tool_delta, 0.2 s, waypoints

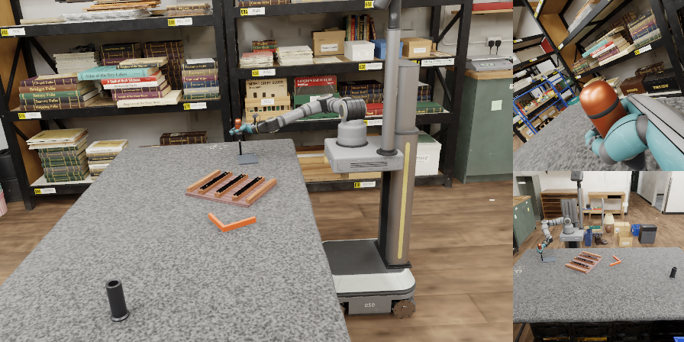R -162 608 2126, -92 26 -30, -31 1 95, 0, tips 13 34 102, 17 39 103, 3 35 101. Base. Camera 743, -2 36 93, 100 6 0

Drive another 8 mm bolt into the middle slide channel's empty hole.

R500508499478500506500t507518491i498482489m500499499 B500500500
